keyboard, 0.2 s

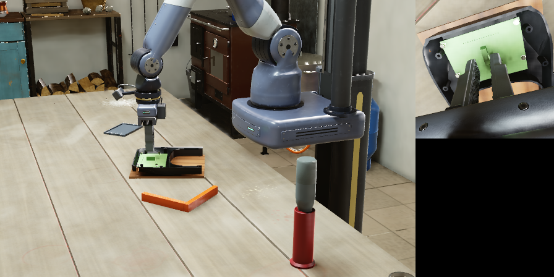R -157 541 1649, 0 100 1, 1 -1 100, 16. Base. Camera 604, 0 30 95, 100 1 0

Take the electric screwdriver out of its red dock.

> w1 B -10 20 0.0
